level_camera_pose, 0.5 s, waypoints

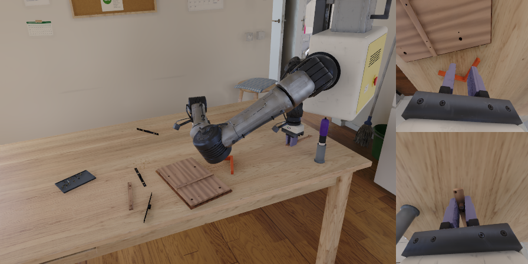R 429 721 1348, 0 100 0, -53 0 85, 15. L -18 628 1213, 3 100 0, -13 0 99, 27. Base. Camera 763, -2 43 90, 100 4 0
R607680587500600500447500585015 L496657553503600500487500599027 B500500500

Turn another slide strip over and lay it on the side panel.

R606677587500600500447500585000 L496656554507600500484501599036
